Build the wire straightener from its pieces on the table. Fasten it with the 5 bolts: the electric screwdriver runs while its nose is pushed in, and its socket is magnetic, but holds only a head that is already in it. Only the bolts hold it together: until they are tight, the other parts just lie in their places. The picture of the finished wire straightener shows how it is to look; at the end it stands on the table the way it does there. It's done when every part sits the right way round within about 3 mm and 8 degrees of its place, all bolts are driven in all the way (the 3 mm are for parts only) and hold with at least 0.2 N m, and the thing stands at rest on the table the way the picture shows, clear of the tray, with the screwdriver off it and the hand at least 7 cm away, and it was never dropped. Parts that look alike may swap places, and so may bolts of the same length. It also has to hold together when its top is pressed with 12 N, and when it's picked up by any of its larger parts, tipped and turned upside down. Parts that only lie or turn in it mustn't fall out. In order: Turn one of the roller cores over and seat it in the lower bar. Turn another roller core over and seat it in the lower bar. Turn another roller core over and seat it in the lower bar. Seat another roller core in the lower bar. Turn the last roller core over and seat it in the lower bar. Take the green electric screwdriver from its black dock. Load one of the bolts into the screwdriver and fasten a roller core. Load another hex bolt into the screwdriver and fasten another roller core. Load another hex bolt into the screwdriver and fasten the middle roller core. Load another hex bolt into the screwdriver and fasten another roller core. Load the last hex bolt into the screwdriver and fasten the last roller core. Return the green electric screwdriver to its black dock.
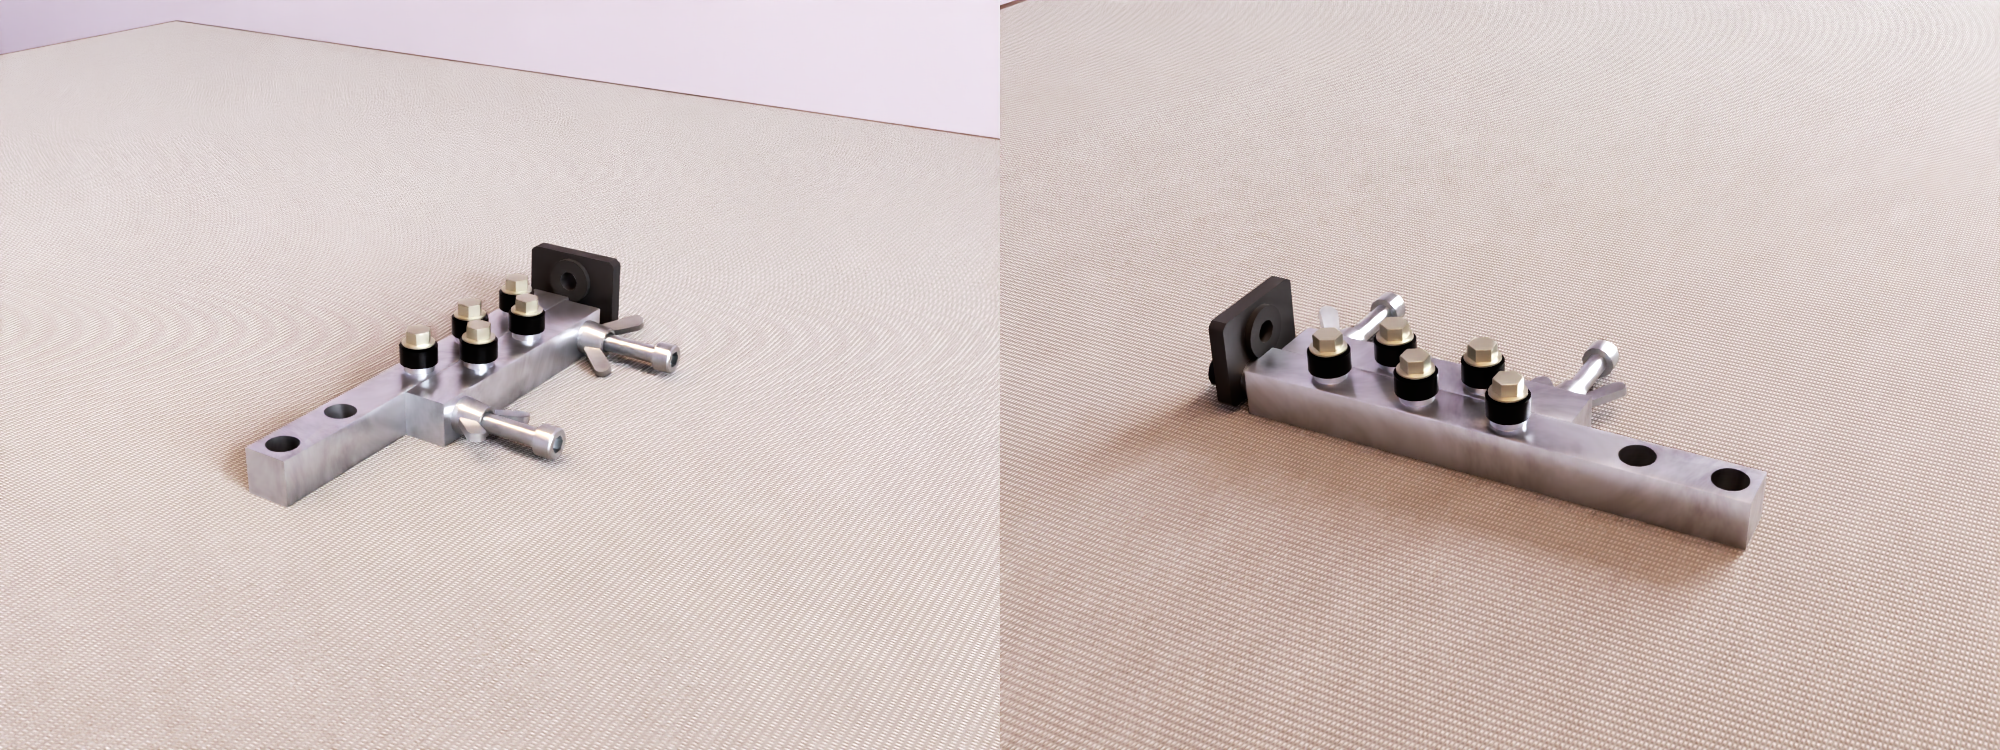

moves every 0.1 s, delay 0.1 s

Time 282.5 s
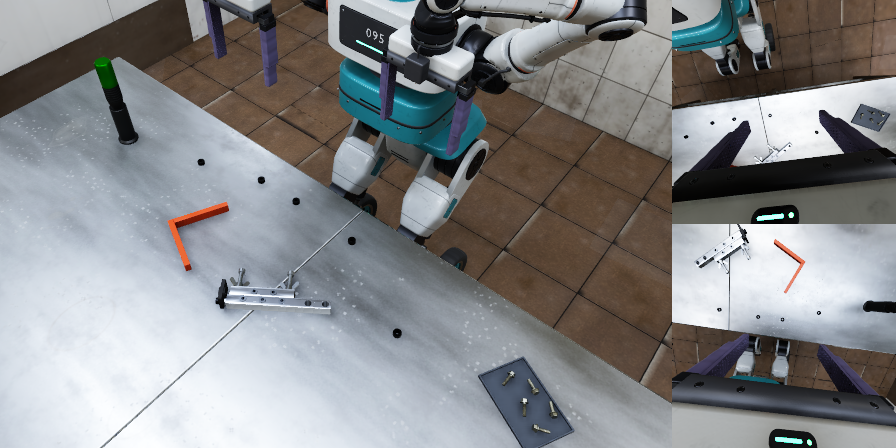C550 R454666490500600500423500564128e430633552 L534668446500600500577500436128e605617463

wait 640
R500497500 L500497500
R500490500e500490500 L500490500e500490500
R500483500e499482500 L500483500e500481500
R500477500e499476500 L500478500e501476499
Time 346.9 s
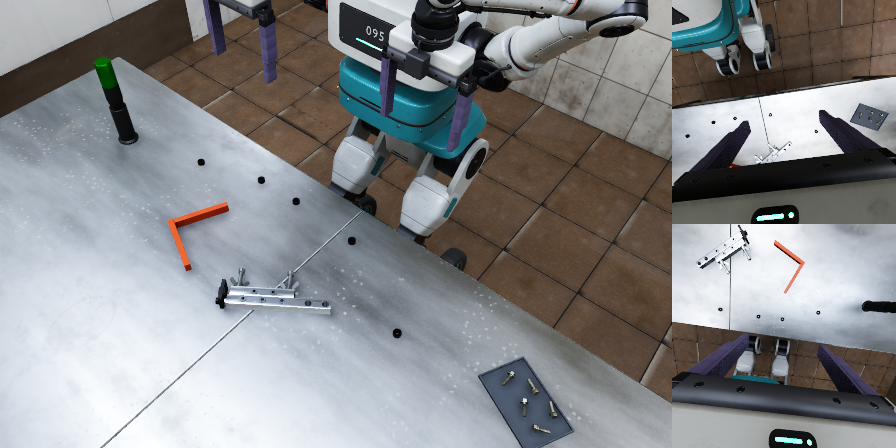C550 R454663489500600500423500564128e431631552 L534665446500600500577500436128e605615463

R500474500e499473500 L500474500e500473499
R500470500e499469500 L500470500e500469499
R500469500e498468500 L500469500e501466499
R500471500e496468499 L500470500e502465497
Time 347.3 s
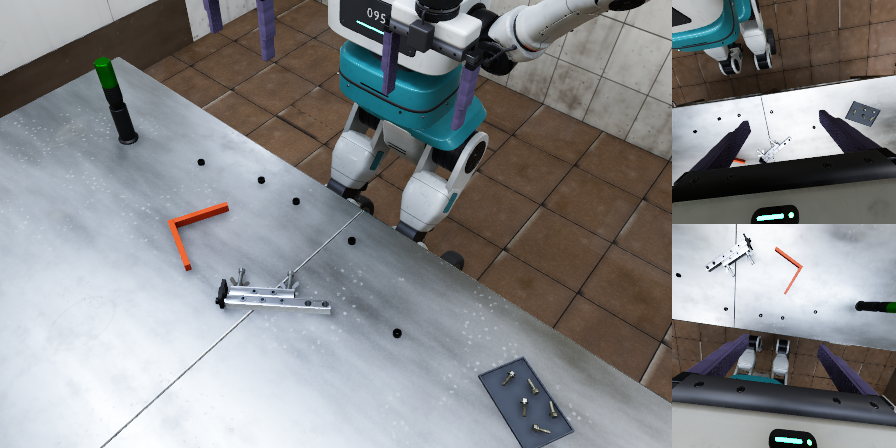C550 R454651490500600500423500564128e431620553 L534653446500600500577500436128e605604464

R500474500e494470499 L500474500e503467495
R500479500e492475499 L500480500e504470493
R500486499e492481498 L500486500e504476493
R500494499e493489498 L500494500e504485493
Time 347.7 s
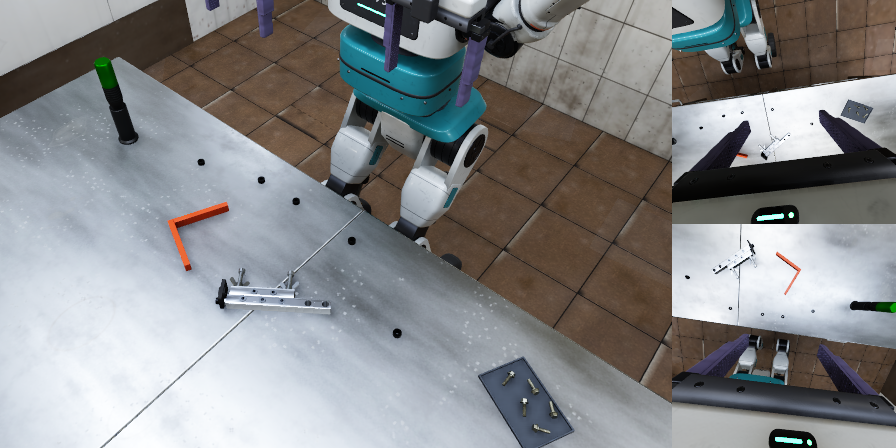C550 R454640490500600500423500564128e432609553 L534642446500600500577500436128e605594465

hold
L500500500
hold
hold
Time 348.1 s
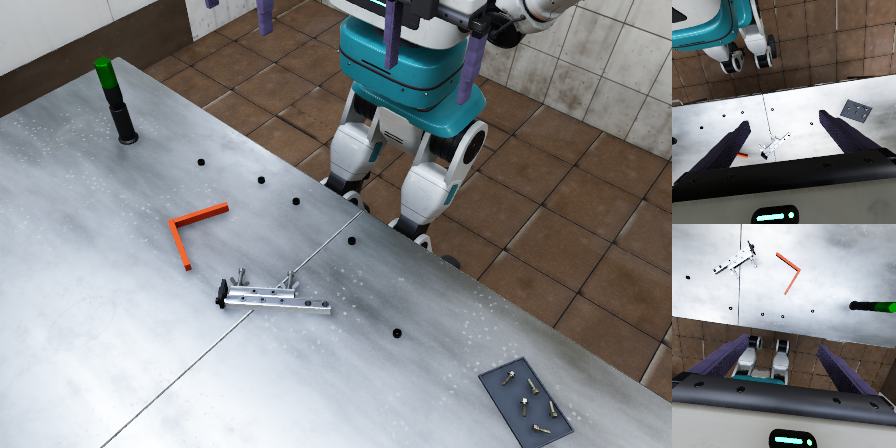C550 R454640489500600500423500564128e430606553 L534641446500600500577500436128e606590463

hold
hold
B500500501
R501499499 L501500500 B499500505
R503499496500499500500 L505500500500499500500 B498500513
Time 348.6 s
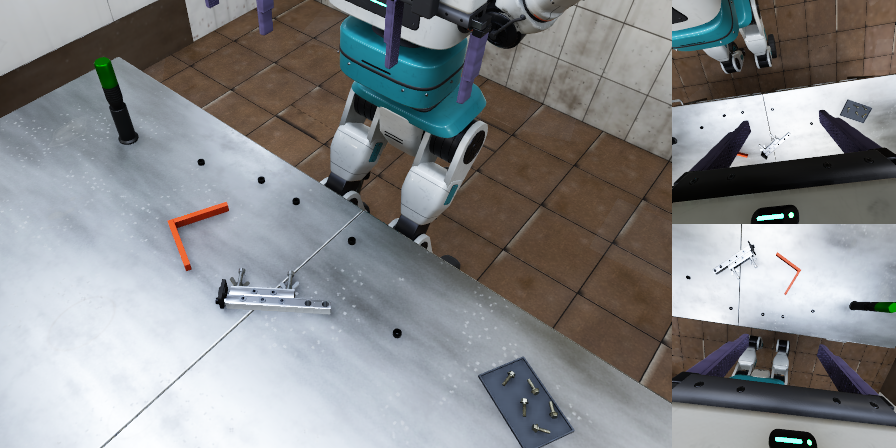C550 R454640489500600500423500564128e430606552 L534641446500600500577500436128e606590463

R507500493500497500500 L510500499500497500500 B496500522
R509500490500496500500 L514500499500496500500 B494500531
R510500489500496500500 L515500500500496500500 B493500538
R510500490500497500500 L514499501500497500500 B492500545
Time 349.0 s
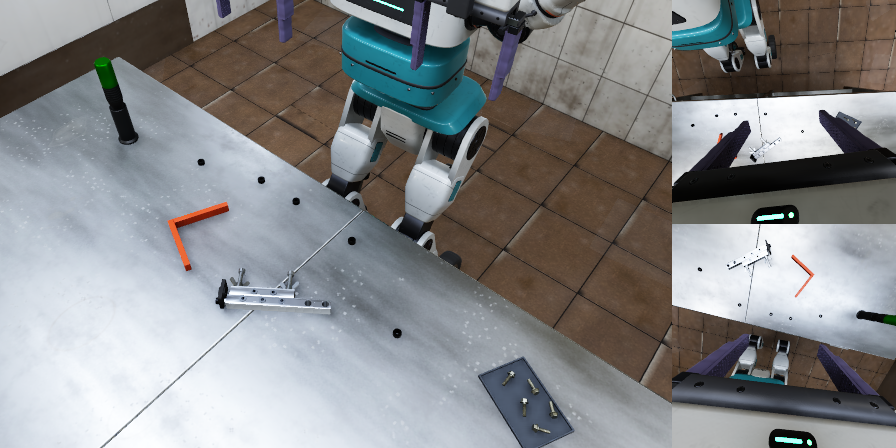C550 R464639481500600500416500554128e434606544 L548641448500600500584500446128e616591469

R509500491500497500500 L513500501500497500500 B491499552
R509500492500497500500 L513500501500497500500 B490499559
R509500494499497500500 L512500502500497500500 B489499564
R509500494499497501500 L511500503500497500500 B488499569
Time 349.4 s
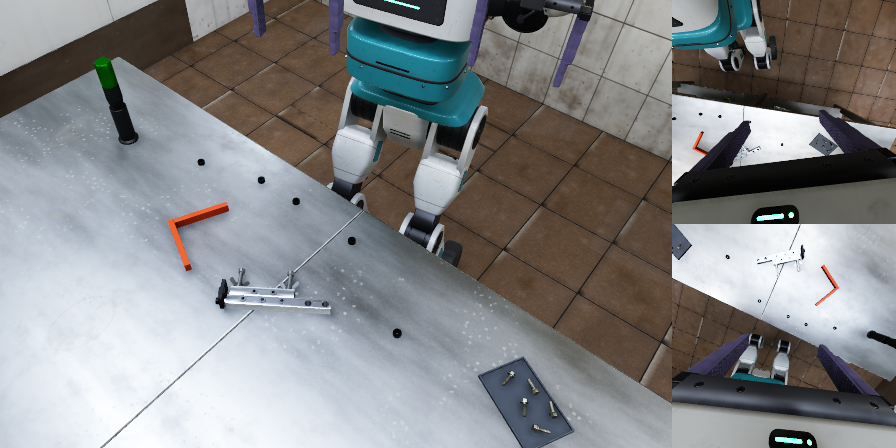C550 R484639469500600500406500535128e444606527 L574641455499600500594501465128e636594487

R509500495500498500500 L509499504500498499500 B487499573
R508500497500498500500 L507499503500498499500 B487499576
R506500498 L506500503500498500500 B487499578
R505499498499499500500 L505500503 B486499580
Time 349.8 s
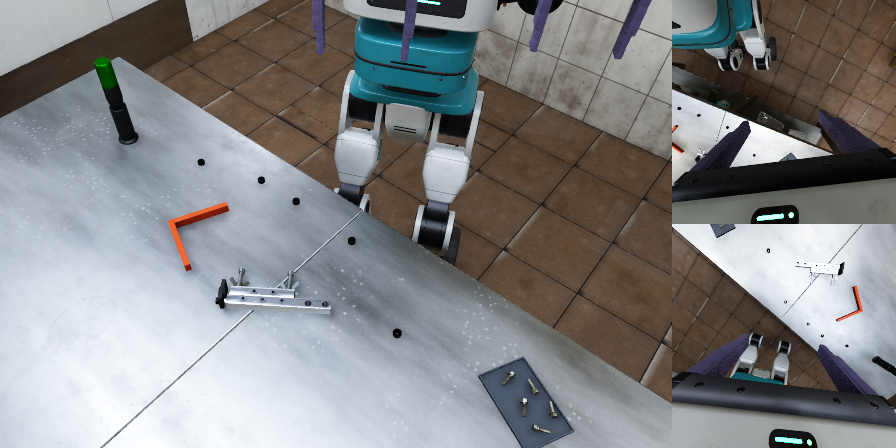C550 R513640462500600500400500509128e460605509 L603641472500600500600500491128e654595516

R504499499500499500500 L504500502500499500500 B486499581
R503500500500499500500 L503499502 B486499581
B486499580
R499500499 L499500500 B486499578
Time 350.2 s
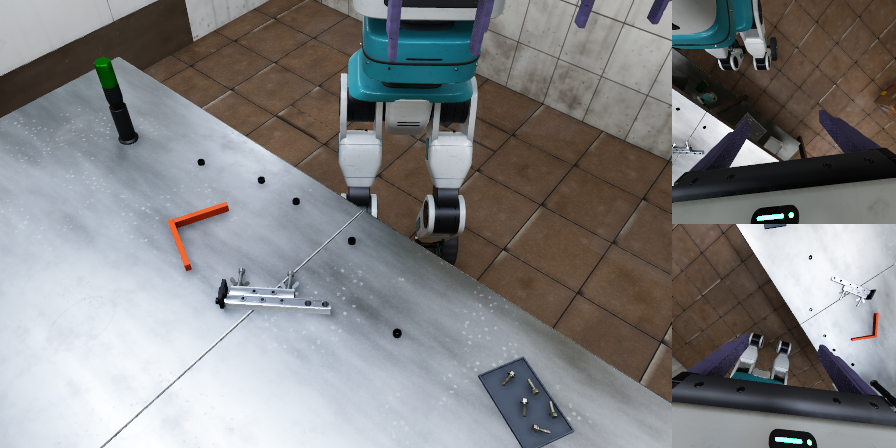C550 R538639463500600500401500486128e479605495 L624641493499600500599501514128e666597551

R497499500 L498500499 B487499576
R495500500500501500500 L497500497500501499500 B488499572
R494500499500502500500 L496500495 B489499567
R493500499 L495500493501502500500 B489500562
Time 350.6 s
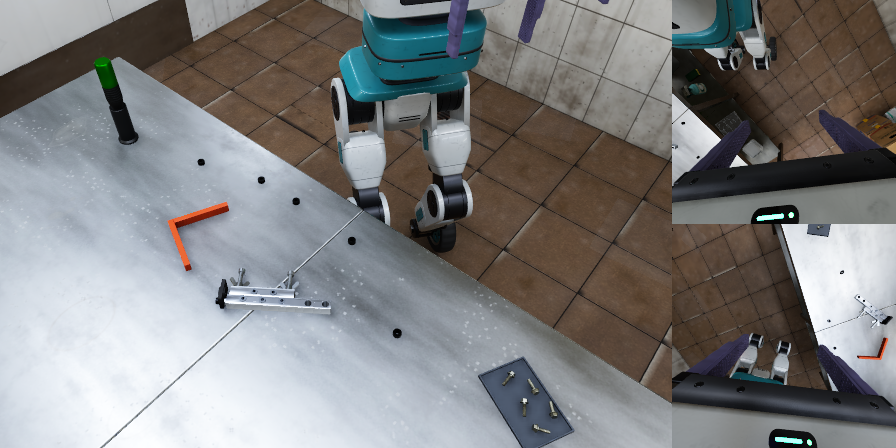C550 R565639470500600500408500462128e497605487 L641641521500600500592500538128e666596585

R492500499500502499500 L495499493501503500500 B490500556
R491500498500503499500 L496500492500503500500 B491500550
R489500496500503500500 L494500490500502500500 B493499543
R488500496500503500500 L494500489500503500500 B494499535
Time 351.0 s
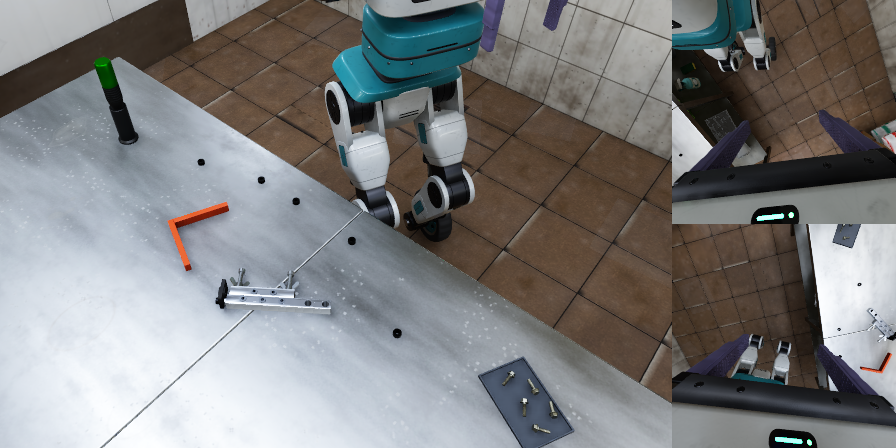C550 R578639478500600500413500450128e509606483 L646641538500600500587500550128e661594607

R487501496500503500500 L494500488500503500500 B495500527
R487500497500503500500 L495500488500503500500 B497500519
R488500496500503500500 L495500488500504500500 B498500511
R487500495500503500500 L494500487500504500500 B502500504
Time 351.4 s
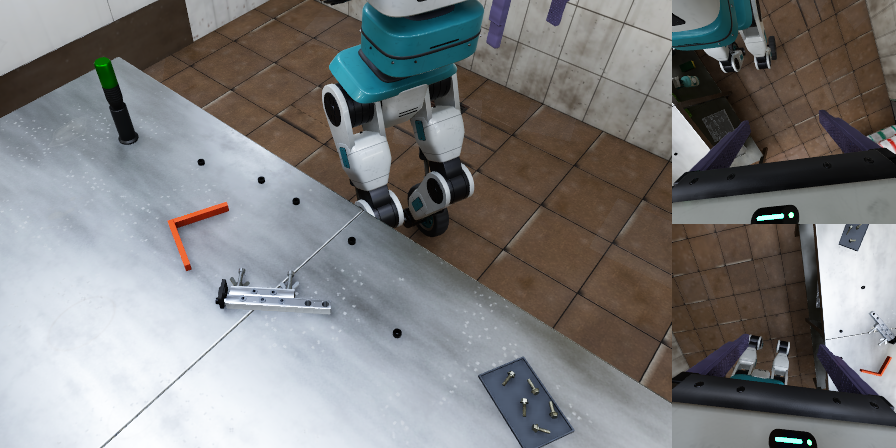C550 R579639480500600499415500448128e512606480 L646641542499600500585500553128e656592614

R487500496501504500500 L495500488500503500500 B511500500
R492500497 L497500491500502500500 B525500500
R497502496 L499501493 B540500500
R500502497500501501500 B551500500
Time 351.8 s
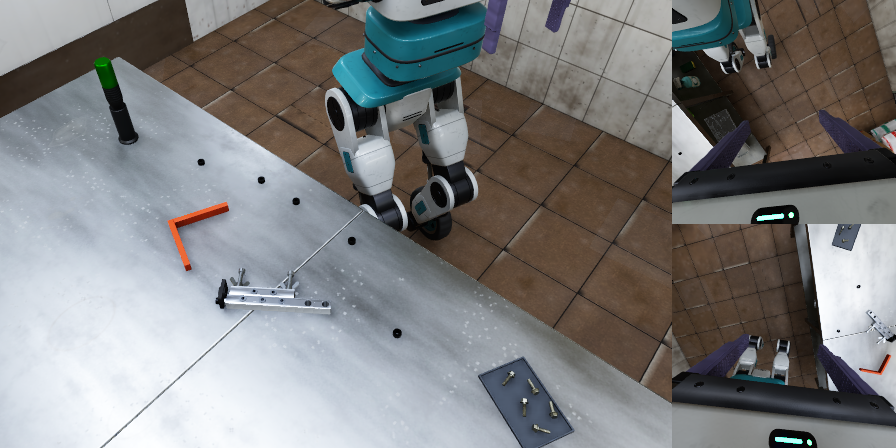C550 R578639473501600500413501451128e511607474 L647641532500600500587500549128e657590606

R500501498 L500501497 B557500500
B558500500
B556500500
B549500500
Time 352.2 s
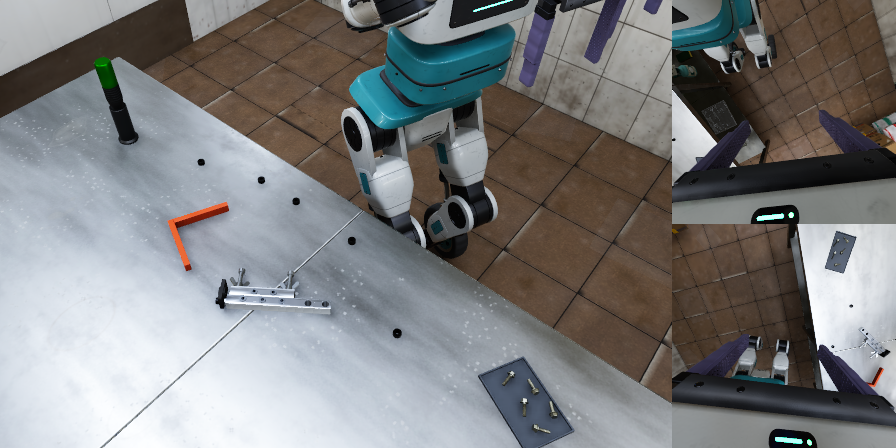C550 R590640450500600500412500452128e522607453 L660641509500600500587500549128e668590584

B539500500
B526500500
B512500500
L499499502499501500500 B503500497
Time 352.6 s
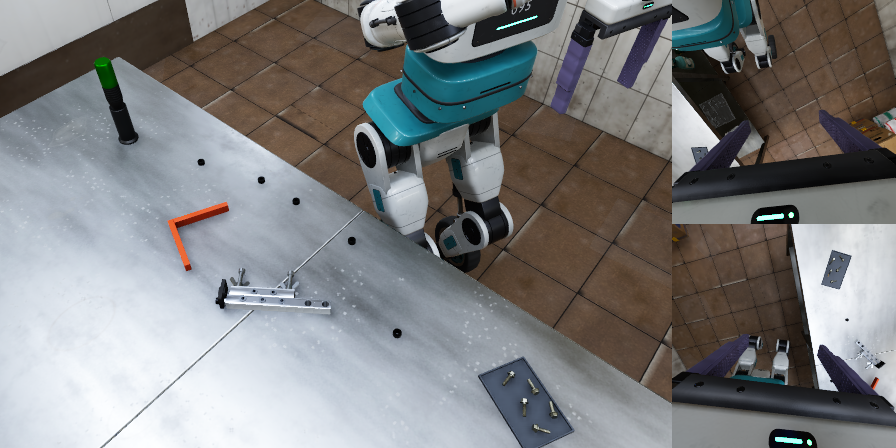C550 R598640436500600500412500452128e531607438 L667641495499600501587500549128e677590568

R496499501e495497501 L498499499 B500500490
R492500498500502500500 L497500493500502500500 B502500481
R488500495500504500500 L494500488500503500500 B506500472
R486500496500504500500 L493500487500504500500 B508500464
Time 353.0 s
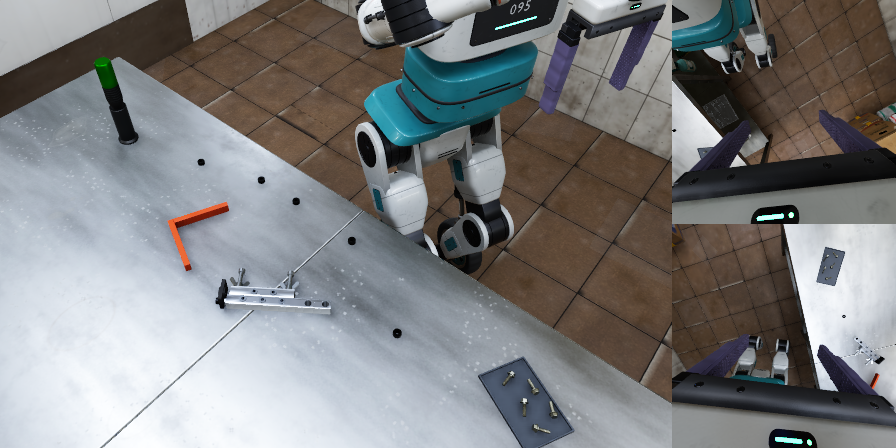C550 R592639435500600500410500457128e526606438 L665641489499600500590501543128e678589563

R486500498500503500500 L493500488500504499500 B509500456
R486500499500503500500e486499501 L492500489500504499500 B510500449
R487500499500503500500 L492500489500503500500 B511500442
R488500499500503500500 L492501490500503500500 B512499437
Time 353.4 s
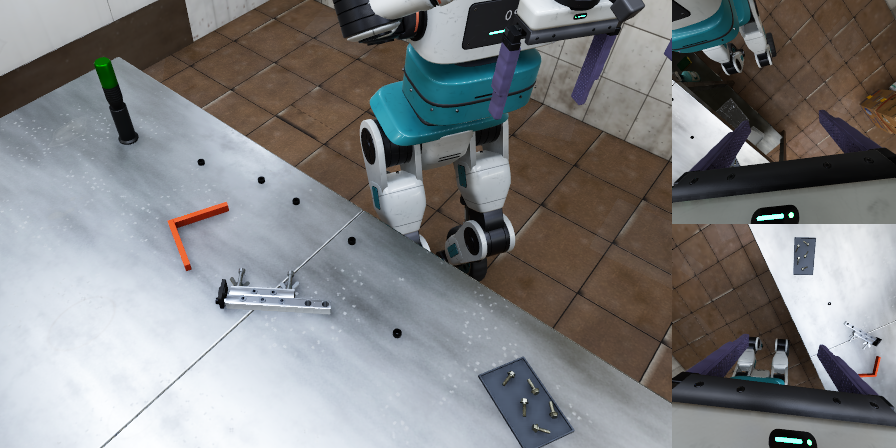C550 R572639428500600499403500475128e509606441 L654641467500600500597500524128e679588540

R489500500500503500500 L492500492500503500500 B513499432
R489499501500503500500 L493500493500502500500 B514499427
R491500501501502500500e492498504 L494500494500502500500 B514499423
R494500501501502500500 L494500496 B515499421
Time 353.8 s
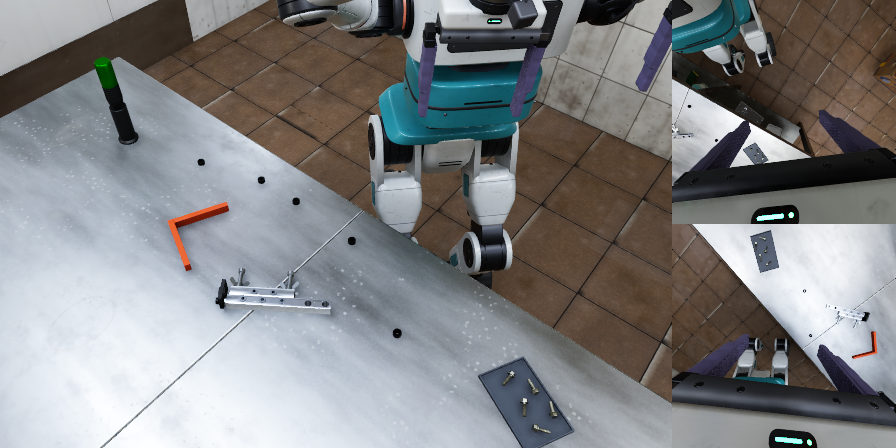C550 R548639426500600499400500498128e487607452 L637641445500600500600500502128e675587508

R495500502 L495500498499501500500e500503496 B515499420
R497500502500501500500 L497500499499501500500 B515499420
R498500501 L499500499500501500500 B515499420
B515499421
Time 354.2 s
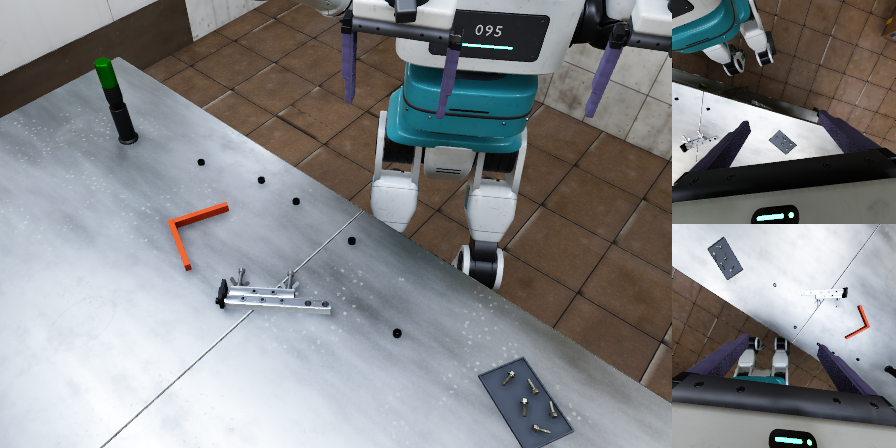C550 R521640429500600500403500524128e468607470 L612641424500600500597500476128e665587475

R500500499 L501500500 B514499423
R502500498 L503500501500499501500 B514499427
R504500498500499500500 L505500502 B513499431
R505500496500498500500 L506500501500498500500 B512499436
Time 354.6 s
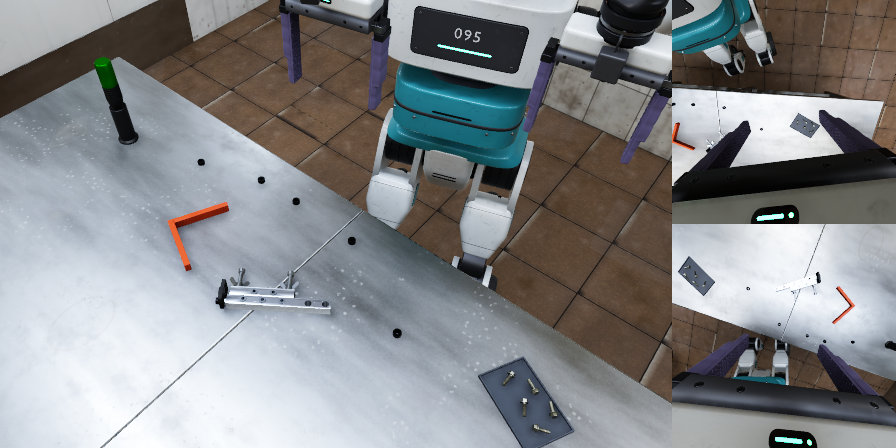C550 R495639438500600500413500549128e456607489 L582641410500600500588501452128e649587448

R506500495500498501500 L507500501 B511499442
R507500494500497501500 L509500501500498500500e507499505 B510500448
R507499493500497500500 L511500500500497500500 B508500455
R508499492500497500500 L511500500500497500500 B507500462
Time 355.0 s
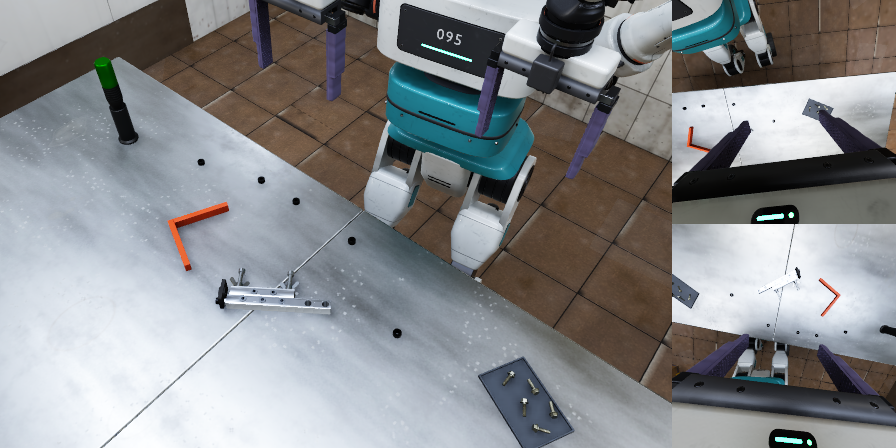C550 R483640445500600500420500560128e452606503 L565641405500600501580500440128e635587431

R508500491500497500500 L512500500500497500500 B506500471
R508500490500497500500 L513500499500496500500 B504500479
R509500489500496500500 L515500499500496501500 B502500488
R509500489500496500500 L515499500500496500500
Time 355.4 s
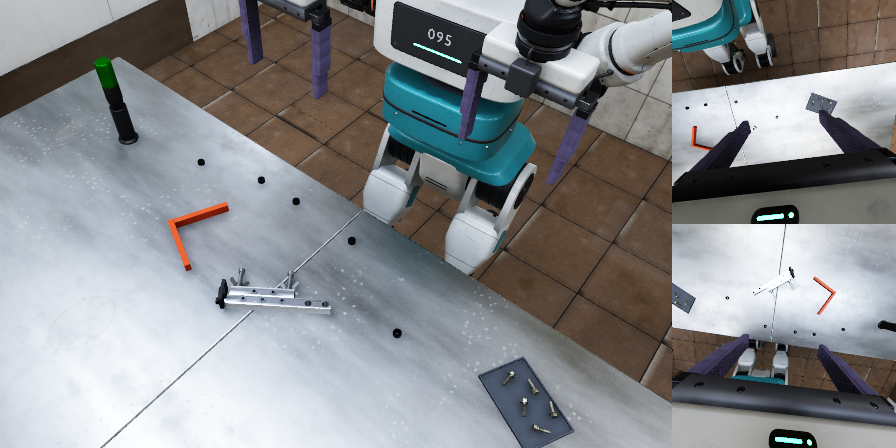C550 R479639446500600500422500563128e452606508 L559641403500600501578500438128e630588424

R509500490500497500500 L514500500500497500500
R506500492499498500500 L510500500500498500500
R503500496499499500500 L505500500
R501500499500499500500 L501500500500499500500
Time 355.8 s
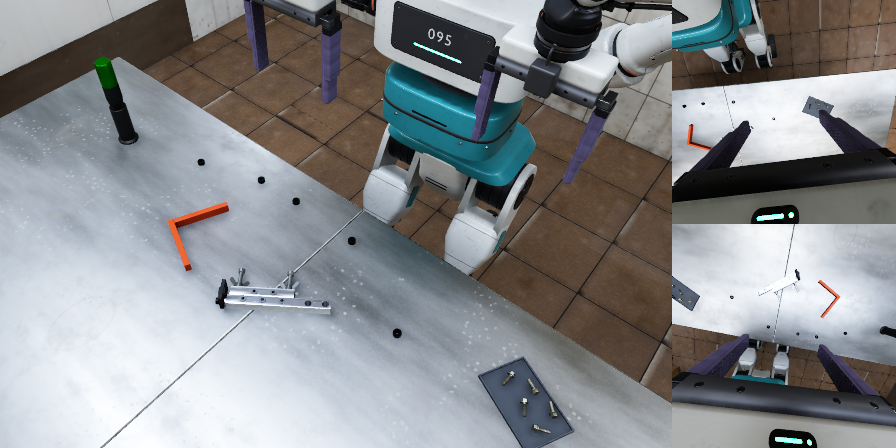C550 R482639442500600500420500560128e455605504 L565641403500600500580501441128e635590424

L500500500
R501500499e500503497 L501500500
hold
hold
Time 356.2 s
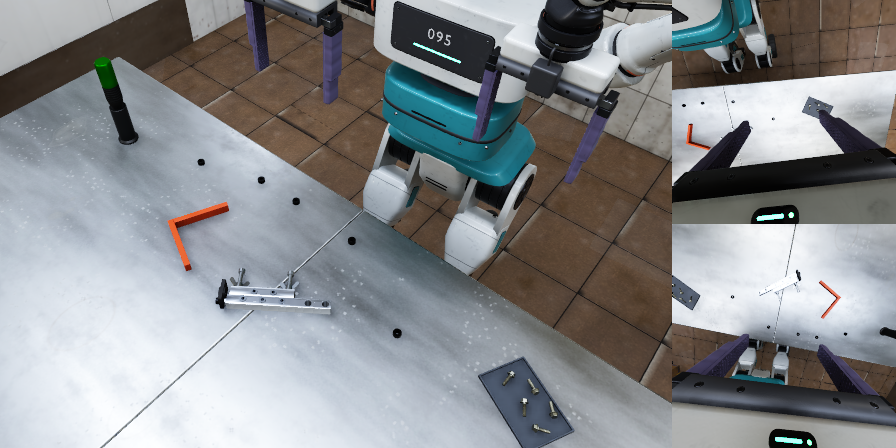C550 R482639442500600500419500559128e455606503 L565641403500600500581501441128e635590424

hold
R500500500
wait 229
L502500499500499500500
L505499497500497501500
L508499495500495502500
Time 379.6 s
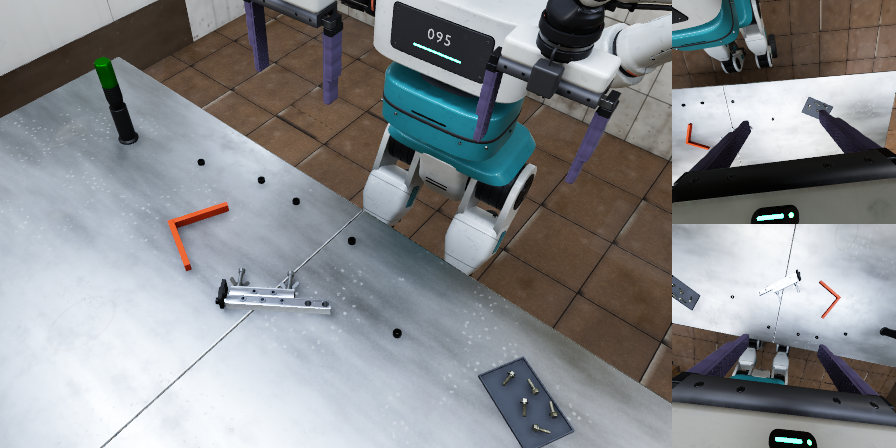C550 R482639442500600500419500559128e455606503 L565641403499600500581501442128e635590424

L512499493499494502500e512502506
L515499492499492502500
L518499491500490503500e518505508
L521500490500488504500
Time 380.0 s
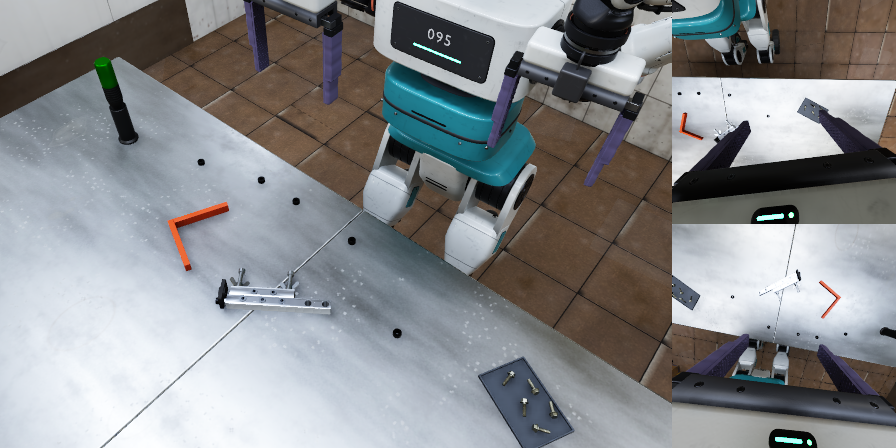C550 R482639442500600500419500559128e455606503 L571641400496600499587504451128e641592426

L523501490501487505500e524510509
L525503490502487506500e525512510
L525506491502486506500e527516510
L525509492503485507500e527520508
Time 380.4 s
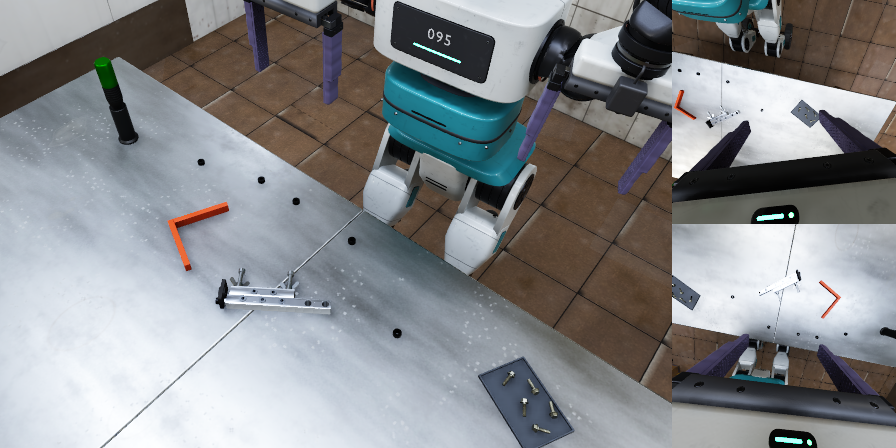C550 R482639442500600500419500559128e455606503 L581642396487599500594513470128e651597430

L524511493504485508500e526523507
L521514494505486508500e524526506
L517517496507487508500e522528504
L513520498508489508500
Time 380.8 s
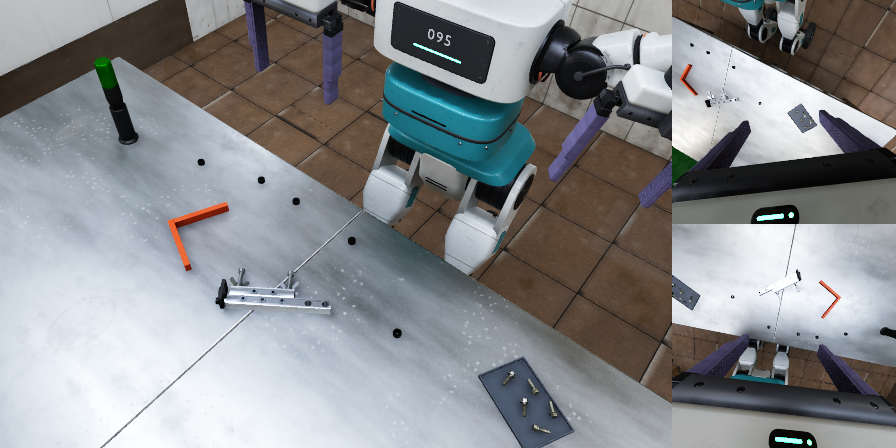C550 R482640442500600500419500559128e455606503 L591647393474596502596526492128e664608433

L508522500508490508500e517533498
L502524501509492508500
L495525502510494508500e508536491
L490525502509496507500e503538486
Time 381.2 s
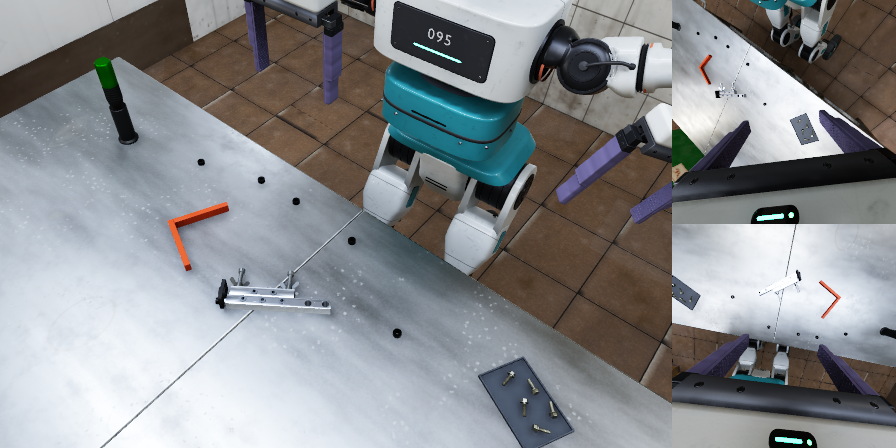C550 R482639442500600500419500559128e455606503 L593657393460591511592539510128e671623432

L485525502508499505500e498538481
L480524503508503504500e491537475
L475524502507505502500
L472522502504507500500e478531469
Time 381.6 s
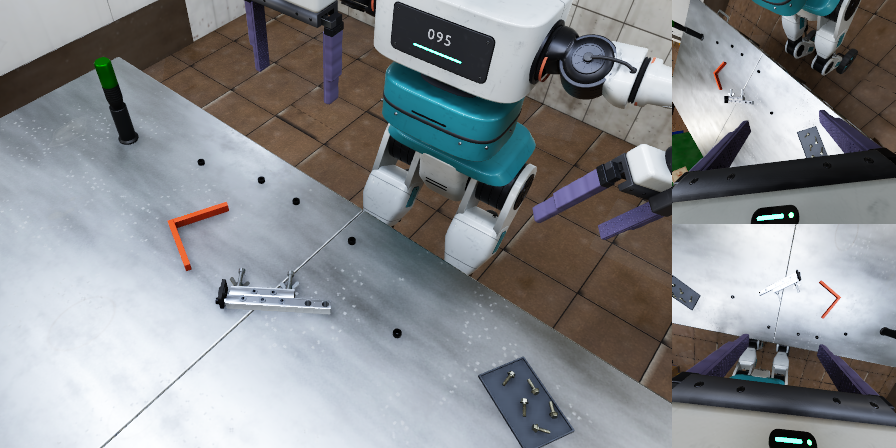C550 R482639442500600500419500559128e455606503 L586668394453585522588545515128e671639424

L469519503502509499500e473524469
Re500501500 L466516504500510497500e469515469
L466513505498510495500e465508470
Re503503499 L464508505496511493500e458502467
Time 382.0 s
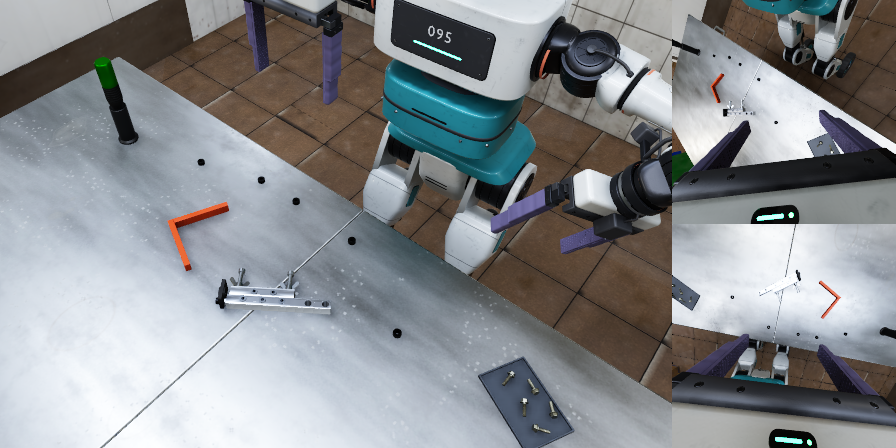C550 R482640442500600500419500559128e454605503 L573677395459586530591542505128e660651412

L466506505494511493500e461493473
L472506504493510492500e464491479
Re500500500 L475503503492509492500e465486482
L478502503490508492500e468484486
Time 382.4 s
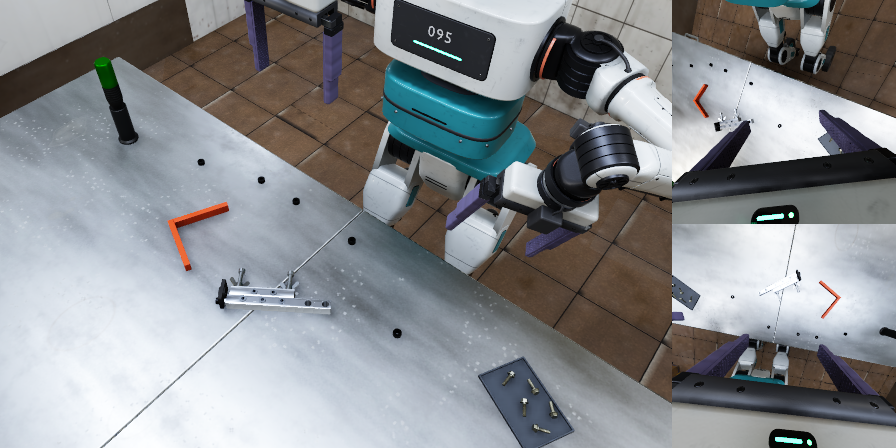C550 R482639442500600500419500559128e454605503 L558679397475593528594529486128e642650399

L481499501490507492500e470483489
Re501500500 L484498500490506493500e473480492
L487499499490504493500e476482495
L489497498490504494500
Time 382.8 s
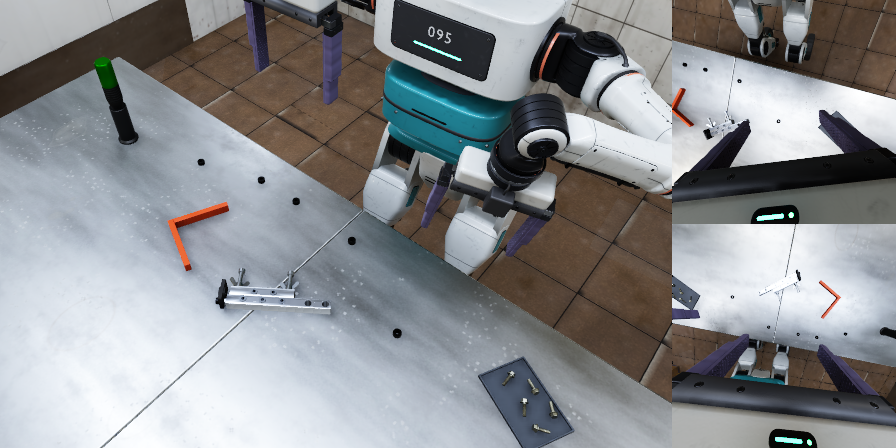C550 R482640442500600500419500559128e454606503 L551679398490598515595514473128e628642393

L491496497491504495500e482484499
L494497498493502495500
L495496498494501497500e490488500
L497498498496501498500
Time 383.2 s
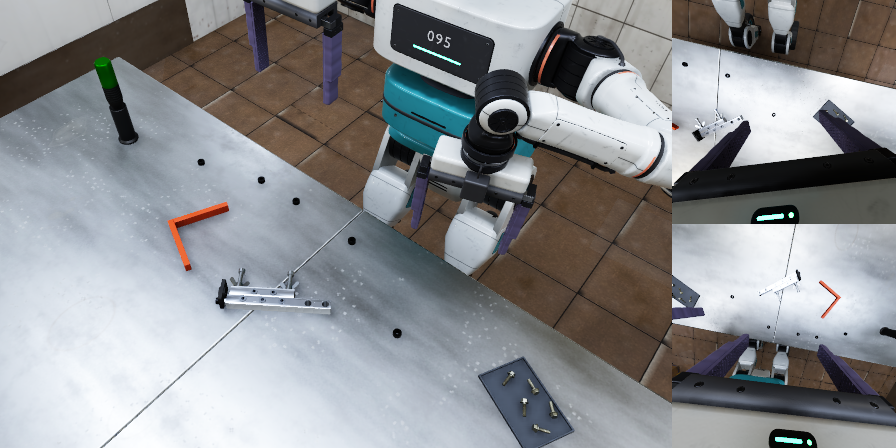C550 R482639442500600500419500559128e455607503 L547677397499600503595502467128e620635393

L499499499498501499500
hold
hold
hold
hold
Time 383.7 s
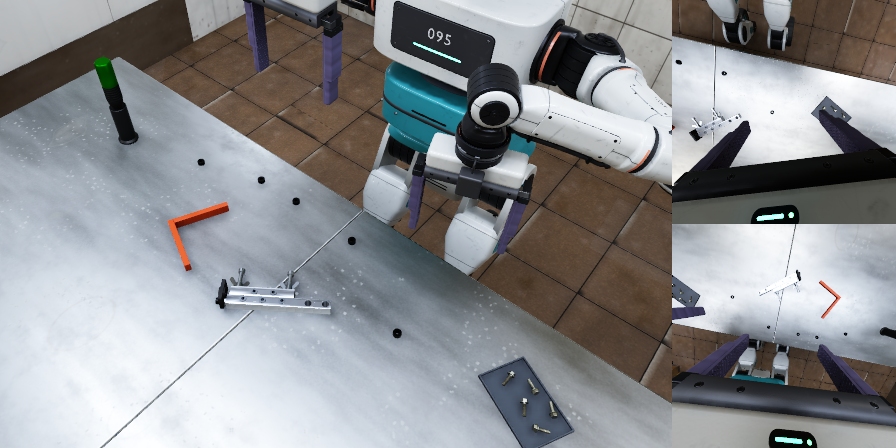C550 R482640442500600500419500559128e455606503 L546677396500600500594500466128e618633392

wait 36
L499501500500500500460
L498505500502498500460e500498501
L496512499505495500460
L492521497509490501500e500504499
